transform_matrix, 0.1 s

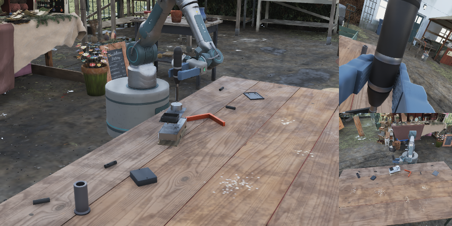R 425 -384 277, -25 -97 -7, -97 25 7, 30. Base. Camera 1203 -1803 703, -46 82 -34, 87 49 1
matrix: 0.054 -0.966 -0.252 0.425 -0.085 0.247 -0.965 -0.384 0.995 0.073 -0.069 0.277; gripper: 0.030
base: 0.000 0.000 0.000

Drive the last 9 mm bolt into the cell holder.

matrix: 0.019 -0.951 -0.310 0.418 -0.006 0.309 -0.951 -0.416 1.000 0.019 0.000 0.256; gripper: 0.000
